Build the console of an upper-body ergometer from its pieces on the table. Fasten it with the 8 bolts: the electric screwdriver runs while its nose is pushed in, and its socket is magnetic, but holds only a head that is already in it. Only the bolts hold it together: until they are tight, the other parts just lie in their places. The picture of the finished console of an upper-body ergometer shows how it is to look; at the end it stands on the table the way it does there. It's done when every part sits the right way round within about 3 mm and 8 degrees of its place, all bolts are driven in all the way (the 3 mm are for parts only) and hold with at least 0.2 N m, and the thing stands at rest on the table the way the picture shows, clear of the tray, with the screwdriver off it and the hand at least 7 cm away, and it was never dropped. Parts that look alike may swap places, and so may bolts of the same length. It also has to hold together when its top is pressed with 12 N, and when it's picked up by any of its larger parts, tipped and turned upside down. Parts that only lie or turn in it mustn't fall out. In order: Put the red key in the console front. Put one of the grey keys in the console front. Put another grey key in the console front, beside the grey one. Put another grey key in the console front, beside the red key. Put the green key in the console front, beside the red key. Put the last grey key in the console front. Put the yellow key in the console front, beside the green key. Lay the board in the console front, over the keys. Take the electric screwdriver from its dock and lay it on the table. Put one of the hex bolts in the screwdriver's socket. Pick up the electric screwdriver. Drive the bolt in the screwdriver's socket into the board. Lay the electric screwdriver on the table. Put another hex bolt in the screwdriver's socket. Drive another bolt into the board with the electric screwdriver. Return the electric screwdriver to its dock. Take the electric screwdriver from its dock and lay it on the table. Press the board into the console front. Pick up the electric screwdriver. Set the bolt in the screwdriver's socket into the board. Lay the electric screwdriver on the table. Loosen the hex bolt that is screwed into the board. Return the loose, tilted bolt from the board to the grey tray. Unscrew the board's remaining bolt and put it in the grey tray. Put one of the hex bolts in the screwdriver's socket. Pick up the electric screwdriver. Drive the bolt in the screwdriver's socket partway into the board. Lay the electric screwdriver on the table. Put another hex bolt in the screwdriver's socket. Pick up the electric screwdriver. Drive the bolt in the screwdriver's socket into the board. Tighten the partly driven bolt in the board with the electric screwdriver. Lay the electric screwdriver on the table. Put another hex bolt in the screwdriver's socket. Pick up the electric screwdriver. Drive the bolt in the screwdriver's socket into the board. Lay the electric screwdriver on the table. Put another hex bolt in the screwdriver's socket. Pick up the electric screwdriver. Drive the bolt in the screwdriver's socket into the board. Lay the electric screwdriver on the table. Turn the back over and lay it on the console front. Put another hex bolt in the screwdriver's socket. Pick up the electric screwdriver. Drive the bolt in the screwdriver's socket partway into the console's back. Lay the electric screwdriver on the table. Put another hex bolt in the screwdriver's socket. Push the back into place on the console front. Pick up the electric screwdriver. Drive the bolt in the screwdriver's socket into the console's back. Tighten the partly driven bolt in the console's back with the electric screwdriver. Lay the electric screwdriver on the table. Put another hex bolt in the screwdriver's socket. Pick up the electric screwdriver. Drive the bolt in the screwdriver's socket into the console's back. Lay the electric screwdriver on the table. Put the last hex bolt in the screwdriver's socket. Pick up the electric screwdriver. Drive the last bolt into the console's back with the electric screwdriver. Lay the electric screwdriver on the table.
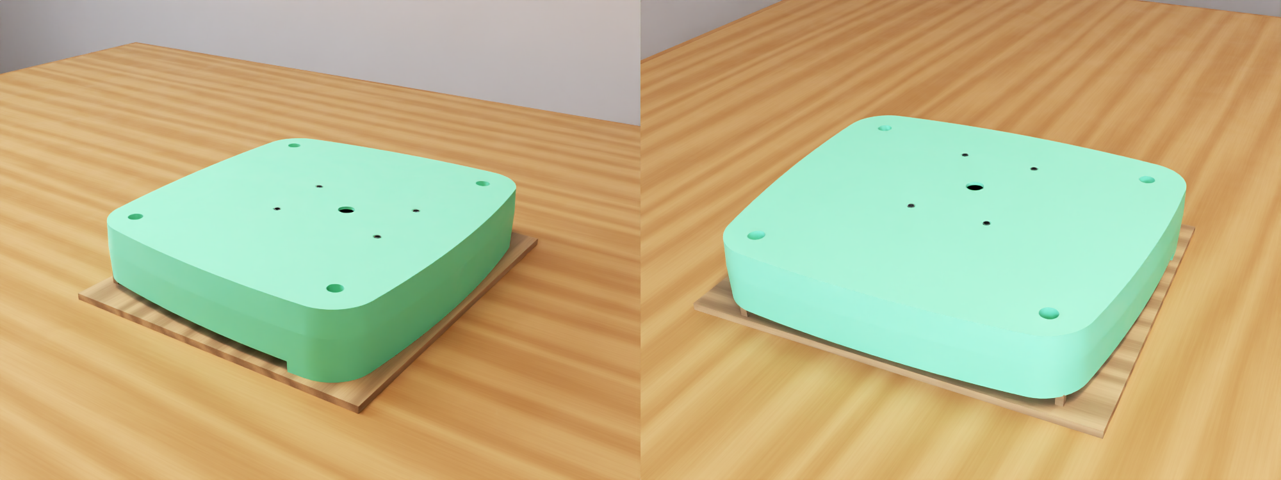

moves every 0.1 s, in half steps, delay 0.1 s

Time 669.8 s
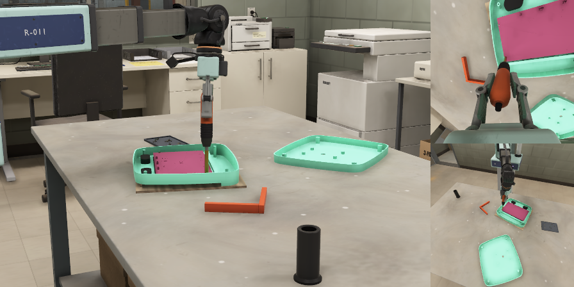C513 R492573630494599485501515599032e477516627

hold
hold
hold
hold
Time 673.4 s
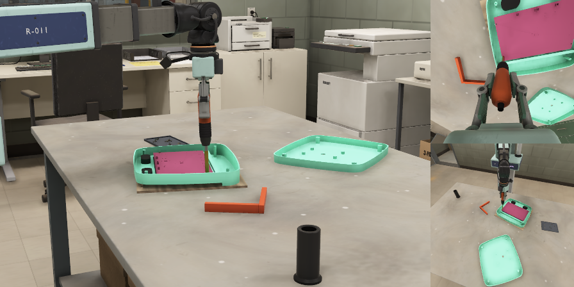C513 R490572627500600499500501600030e471514615

hold
hold
hold
hold
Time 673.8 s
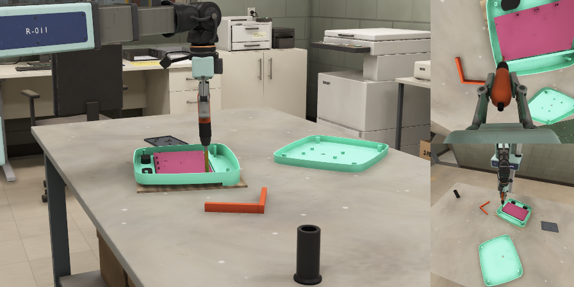C513 R490572627500600500500500600030e471513615

hold
hold
hold
hold
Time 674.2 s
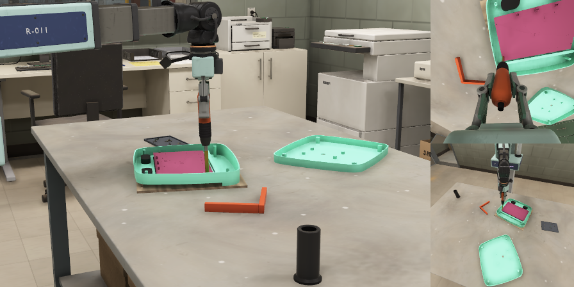C513 R490572627500600500500500600030e471513615

hold
hold
hold
hold
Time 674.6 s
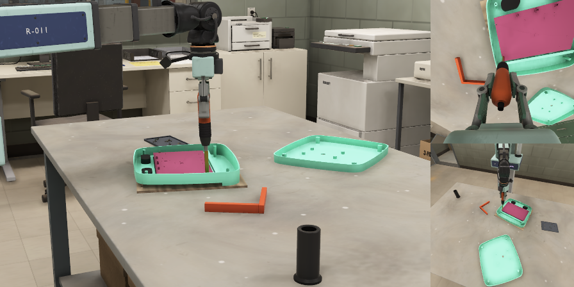C513 R490572627499600500500500600030e471513615

hold
hold
hold
hold
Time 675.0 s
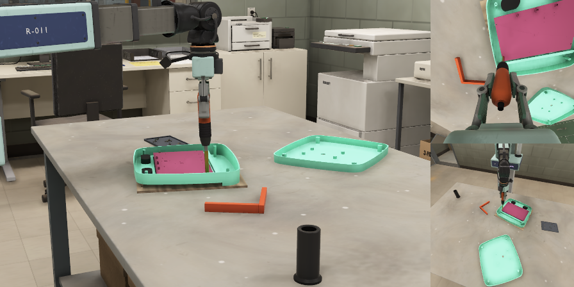C513 R490572627500600500500500600030e471513615

hold
hold
R500500500
hold
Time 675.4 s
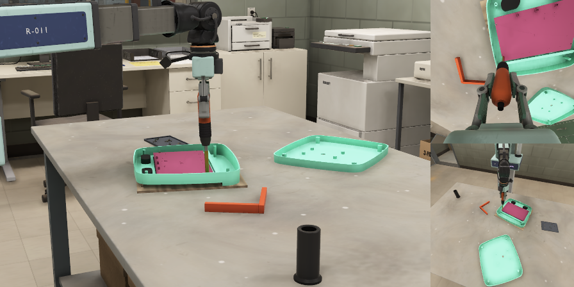C513 R490572627500600500500500600030e471513615

hold
hold
hold
hold
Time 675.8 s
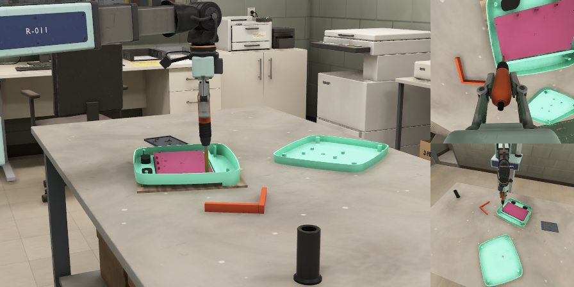C513 R490572627500600500500500600030e471513615

hold
hold
hold
hold
